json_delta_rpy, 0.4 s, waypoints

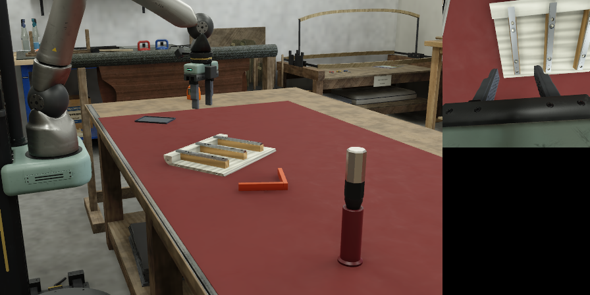R 471 -137 197, 0 0 -100, 83 56 0, 56. Base. Camera -25 -1586 496, 34 90 -28, 93 -36 -2

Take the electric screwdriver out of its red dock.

{"arm": {"position": {"x": 1.7, "y": -7.5, "z": 6.6}, "rotation": {"roll": 0.5, "pitch": 0.1, "yaw": -3.3}}, "base": {"forward": -0.2, "left": -0.4, "turn_left": 0.0}}
